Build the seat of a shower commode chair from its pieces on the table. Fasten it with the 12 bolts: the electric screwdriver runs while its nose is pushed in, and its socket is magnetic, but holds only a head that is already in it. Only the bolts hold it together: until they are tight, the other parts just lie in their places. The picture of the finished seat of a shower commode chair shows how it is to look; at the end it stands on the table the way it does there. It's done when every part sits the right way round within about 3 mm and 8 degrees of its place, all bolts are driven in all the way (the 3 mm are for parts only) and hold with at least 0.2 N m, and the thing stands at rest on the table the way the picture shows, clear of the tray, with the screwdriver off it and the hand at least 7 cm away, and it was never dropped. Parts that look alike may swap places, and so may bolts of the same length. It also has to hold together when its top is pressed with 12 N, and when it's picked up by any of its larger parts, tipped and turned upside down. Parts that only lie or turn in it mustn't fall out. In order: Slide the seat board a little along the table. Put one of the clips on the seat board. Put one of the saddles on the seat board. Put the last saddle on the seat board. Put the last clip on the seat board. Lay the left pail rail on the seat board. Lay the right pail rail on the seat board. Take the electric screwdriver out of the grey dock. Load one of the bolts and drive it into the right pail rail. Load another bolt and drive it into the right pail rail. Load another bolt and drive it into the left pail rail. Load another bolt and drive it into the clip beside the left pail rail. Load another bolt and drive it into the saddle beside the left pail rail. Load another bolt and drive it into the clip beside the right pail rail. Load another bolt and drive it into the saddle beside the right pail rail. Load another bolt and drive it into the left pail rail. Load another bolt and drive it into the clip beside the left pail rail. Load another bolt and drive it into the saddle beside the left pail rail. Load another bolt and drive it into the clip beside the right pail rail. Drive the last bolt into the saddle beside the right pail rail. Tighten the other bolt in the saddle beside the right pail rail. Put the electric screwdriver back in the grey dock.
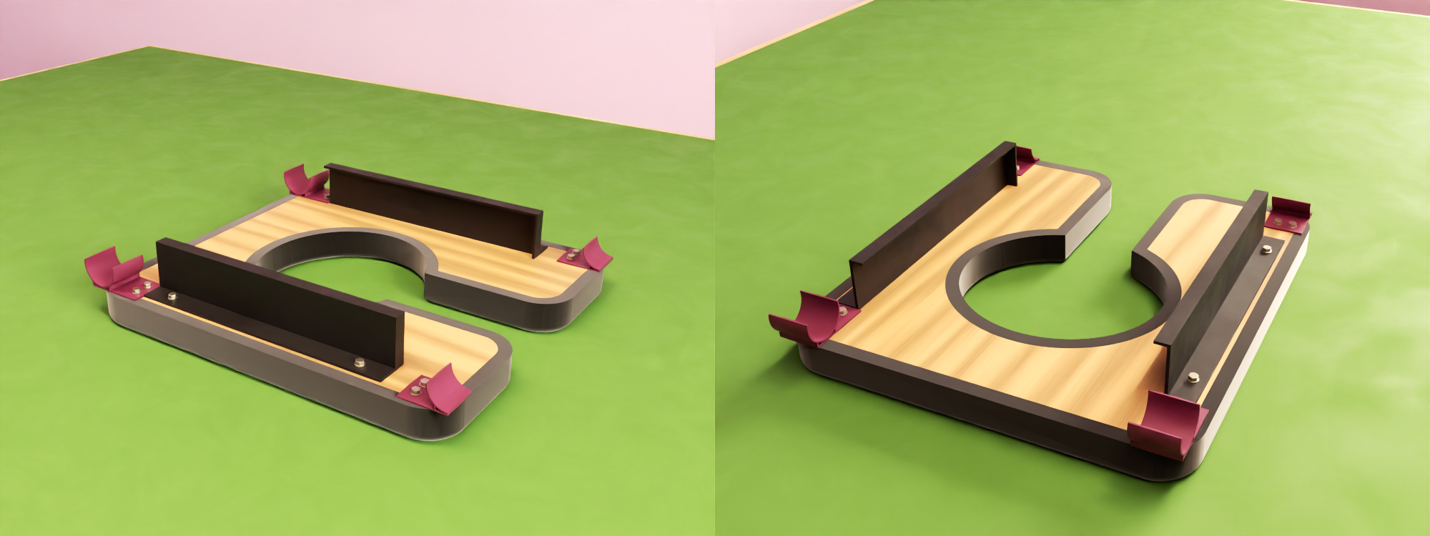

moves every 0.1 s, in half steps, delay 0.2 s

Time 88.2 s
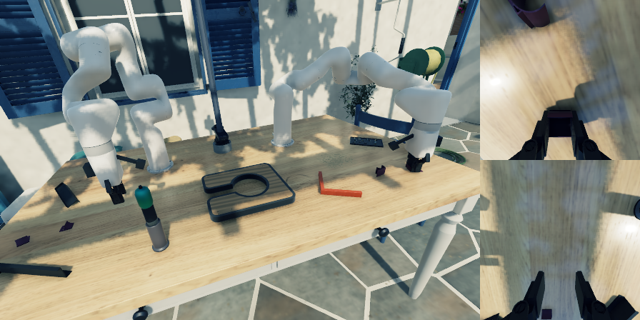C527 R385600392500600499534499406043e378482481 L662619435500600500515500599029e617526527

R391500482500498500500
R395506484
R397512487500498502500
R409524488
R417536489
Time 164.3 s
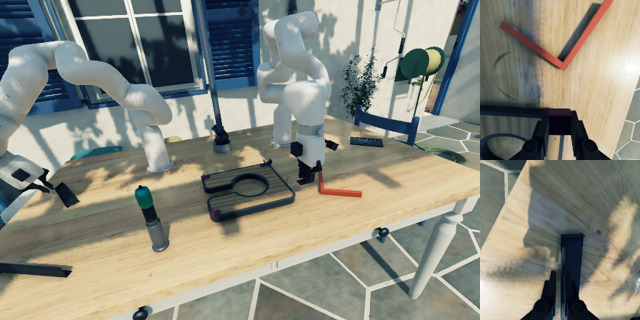C527 R292612433528591530561459568010e367504434 L542602403500600500531500405029e538491494

L475532493500504500500
L494522497
L498512500
L500506500
hold
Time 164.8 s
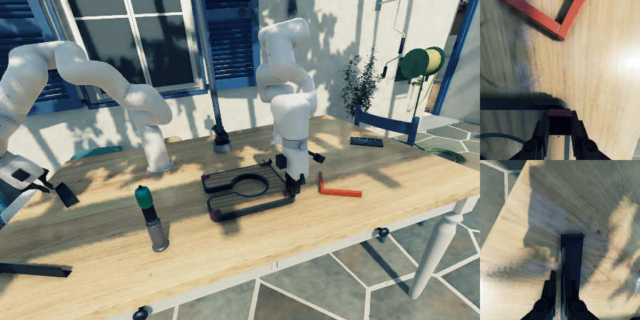C527 R292612433528591530561459568010e367504434 L534610401500600500527500404029e535494490

hold
hold
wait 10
L500504500
L500508500500500502500
L500508500
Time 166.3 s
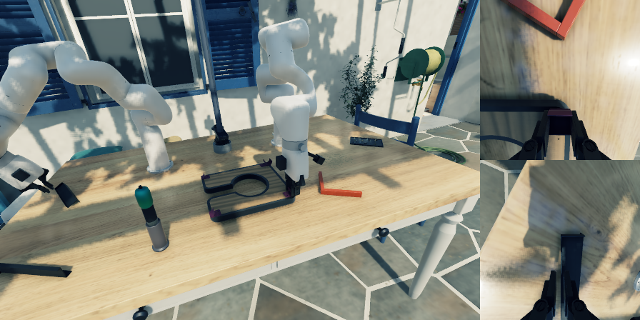C527 R292612433528591530561459568010e367504434 L534611400500600500527500404029e534494490

L502506500
hold
hold
hold
hold
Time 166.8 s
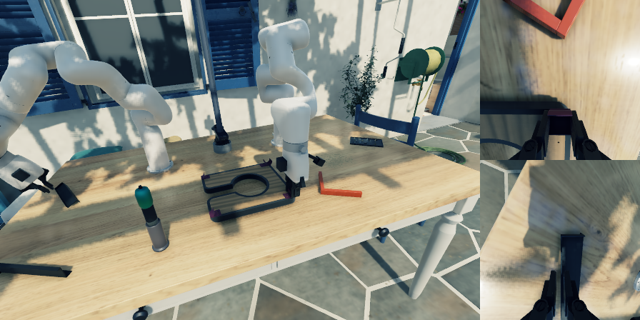C527 R292612433528591530561459568010e367504434 L534612401499600500527500404029e535494489

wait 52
L500500500500500500515
L500500500500500500512
hold
hold
hold
hold
hold
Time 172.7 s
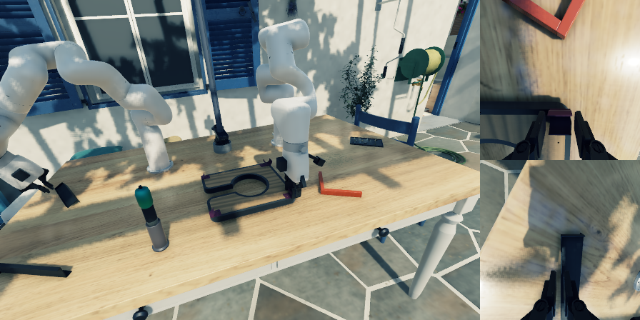C527 R292612433528591530561459568010e367504434 L534612401499600500527500404041e535494489

R502502500 L500498500
R502504502 L500494500
R504512504 L498482500
R505518507 L500468502
R509522509 L509450509
R509522509 L520440518
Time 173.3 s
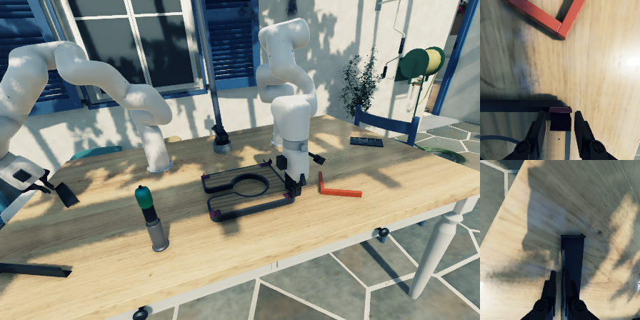C527 R293614434528591530561459568010e366504434 L534608401499600500527500404041e535493491

R507520507 L533436532
R506514505 L541438545
R502506502 L554440556
R502502502500500500490 L562440561
L562442561
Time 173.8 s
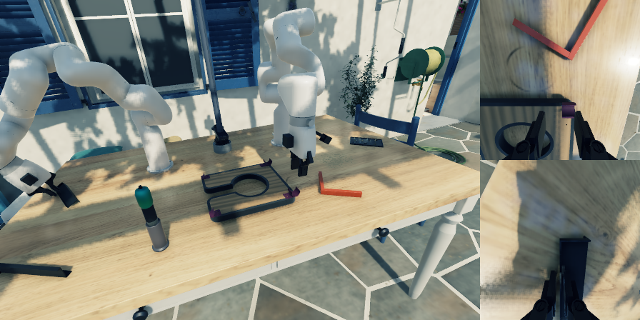C527 R294618435528591530561459568010e366505433 L544592411499600499527500404041e544485507

L561438563
L561438563502500498500
L559444563
L554448556
L545456547
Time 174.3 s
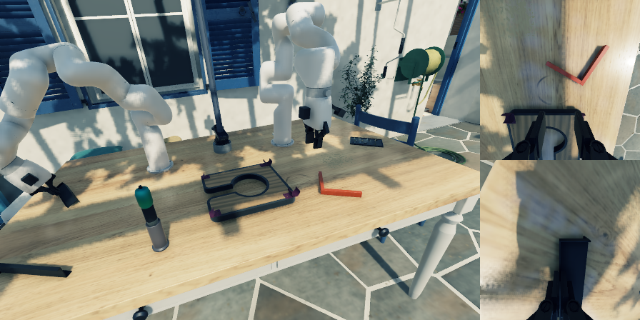C527 R294618436528591530561459568001e366505433 L560576427500600499527500404041e555482529

L534468536
L522480521
L511492509
L504494502
hold
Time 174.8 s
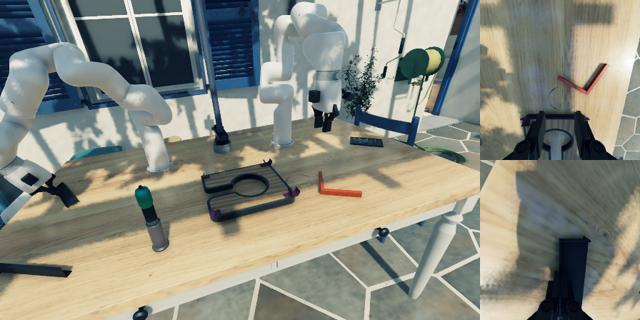C527 R294618436528591530561459568001e366505433 L568569436500600500527500404041e559483539

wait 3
L500500500
hold
R500494500 L496500498500506502500
R502484500500498500500e510496501 L489500495500512504500
R506466497498496502500 L475500489501524510500
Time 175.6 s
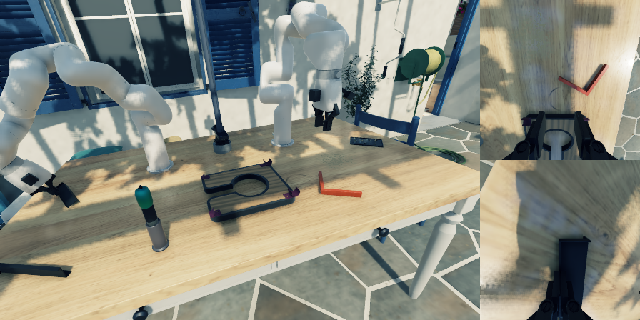C527 R294618436528591530561459568001e366505433 L568568436500600500526500404041e559483539

R515450492498496502500 L464500484500536516484
R526430487498492502500 L452500479498548520500e507498473
R538422480496488502500 L445502474495554524500
R549426475494484503500 L440504475495556526500
R561438473491480505500 L438504475493558527500
